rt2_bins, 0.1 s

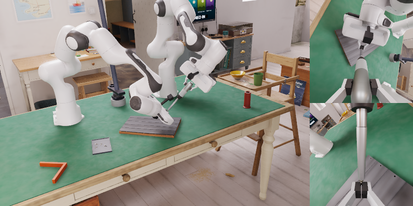R 483 79 94, -32 80 -50, 89 7 -45, 2. L 549 192 240, -35 -53 -77, -78 -29 56, 30. Camera 1823 -744 797, -81 45 -38, 51 86 -5

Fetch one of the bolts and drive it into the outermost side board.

0 128 129 129 128 128 128 255 128 128 128 128 128 128 254
